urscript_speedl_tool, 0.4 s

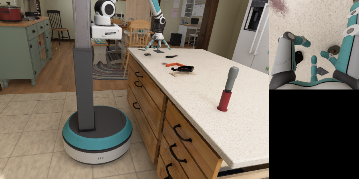R 226 334 1658, 0 100 0, -22 0 97, 41, tips 0 -29 134, 112 -37 129, 16 22 132, -17 23 132, -112 -37 130. Base. Camera 1184, 3 41 91, 100 -6 0

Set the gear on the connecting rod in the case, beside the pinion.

speedl(in_tool([0.052, 0.197, 0.003, 0.01, 0.01, -0.70]), a=5)
rq_move(201)
set_thumb([0.000, -0.004, 0.000])
set_index([0.005, -0.001, -0.005])
set_middle([0.008, 0.011, 0.010])
set_ring([-0.007, 0.009, 0.010])
set_little([-0.008, -0.002, -0.006])
set_base([0.000, 0.000, 0.000])
